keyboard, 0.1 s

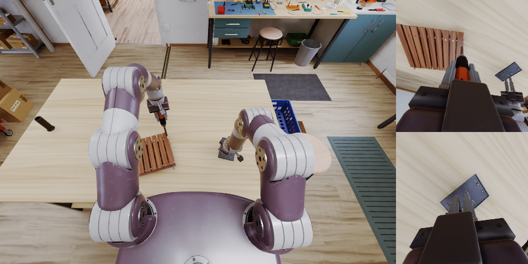R 153 865 474, -5 88 47, 63 -33 70, 12. L -188 688 544, 0 100 -2, 97 0 24, 31. Base. Camera 1696, 0 83 55, 100 0 0

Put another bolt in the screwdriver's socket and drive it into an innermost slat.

R> d5 r3 s1 k3 q2 l1 L> a3 f2 w2 q1 x31
